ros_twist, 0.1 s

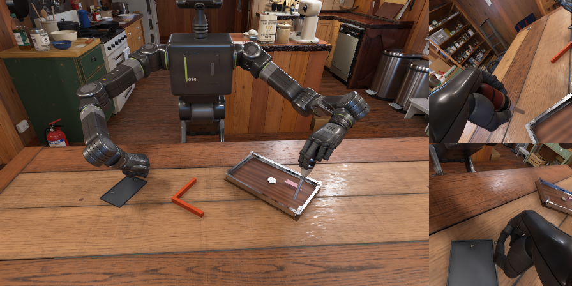R 472 -241 58, -21 -12 -97, -52 85 1, 0, tips 18 39 106, 19 51 108, 7 45 62, -10 43 56, -22 42 51. L 611 313 198, 22 -30 -93, -57 73 -37, 28, tips 15 -24 124, 24 -66 125, 7 -68 125, -10 -43 56, -22 -41 51. Base. Camera 1194 1 658, -84 5 -54, 5 100 0

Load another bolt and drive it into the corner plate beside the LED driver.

right_twist: {linear: {x: 0.006, y: 0.019, z: 0.020}, angular: {x: -0.01, y: 0.05, z: -0.70}}
right_gripper: {position: 0.000}
right_thumb: {thumb_x: 0.000, thumb_y: 0.000, thumb_z: 0.000}
right_index: {index_x: 0.000, index_y: 0.000, index_z: 0.000}
right_middle: {middle_x: 0.000, middle_y: 0.000, middle_z: 0.000}
right_ring: {ring_x: 0.000, ring_y: 0.000, ring_z: 0.000}
right_little: {little_x: 0.000, little_y: 0.000, little_z: 0.000}
left_twist: {linear: {x: 0.000, y: 0.000, z: 0.000}, angular: {x: 0.00, y: 0.00, z: 0.00}}
left_gripper: {position: 0.013}
left_thumb: {thumb_x: 0.000, thumb_y: 0.000, thumb_z: 0.000}
left_index: {index_x: 0.000, index_y: 0.000, index_z: 0.000}
left_middle: {middle_x: 0.000, middle_y: 0.000, middle_z: 0.000}
left_ring: {ring_x: 0.000, ring_y: 0.000, ring_z: 0.000}
left_little: {little_x: 0.000, little_y: 0.000, little_z: 0.000}
cmd_vel: {linear: {x: 0.000, y: 0.000}, angular: {z: 0.00}}
